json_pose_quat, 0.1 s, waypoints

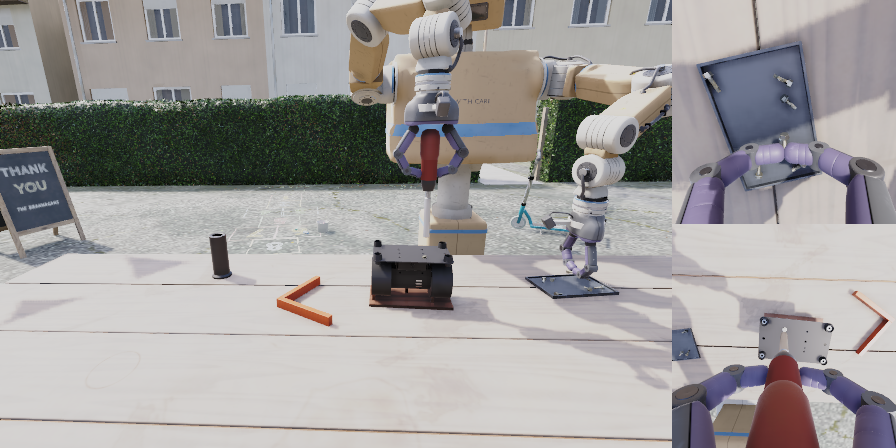R 494 -173 258, 0 1 -100, 0 -100 -1, 23, tips 0 -20 130, 0 19 130. L 394 177 23, -6 0 -100, -100 1 6, 0, tips 0 8 128, 0 -7 128. Base. Camera 1154 -297 366, -96 -7 -28, -7 100 -2
{"right": {"position": [0.494, -0.173, 0.258], "rotation": [0.005, -1.000, 0.000, 0.000], "gripper": 0.023, "thumb": [0.000, -0.020, 0.130], "index": [0.000, 0.019, 0.130]}, "left": {"position": [0.394, 0.177, 0.023], "rotation": [0.022, 0.702, -0.711, -0.022], "gripper": 0.000, "thumb": [0.000, 0.008, 0.128], "index": [0.000, -0.007, 0.128]}, "base": [0.000, 0.000, 0.000]}

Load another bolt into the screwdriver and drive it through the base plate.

{"right": {"rotation": [0.005, -1.000, -0.003, 0.001], "gripper": 0.008, "thumb": [0.000, -0.007, 0.122], "index": [0.000, -0.003, 0.116]}, "left": {"position": [0.393, 0.177, 0.026], "rotation": [0.023, 0.702, -0.711, -0.024], "thumb": [0.000, -0.003, 0.120], "index": [0.000, 0.011, 0.116]}}
